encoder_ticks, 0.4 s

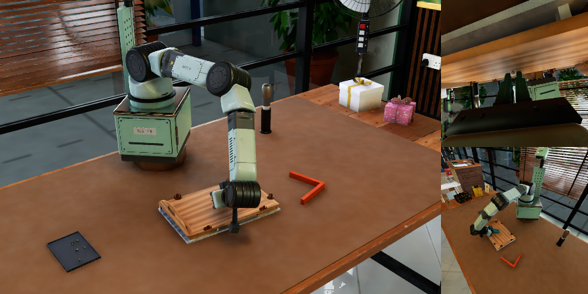R joints 34 83 -30 70 -147 -96 -13, 269 -309 44, -42 73 -55, -87 -50 0, 11. Camera 485 -1601 875, -14 88 -45, 99 15 -2
2431,2987,1702,2841,379,959,1897,11

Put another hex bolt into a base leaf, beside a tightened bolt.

2431,2988,1702,2839,380,959,1898,6
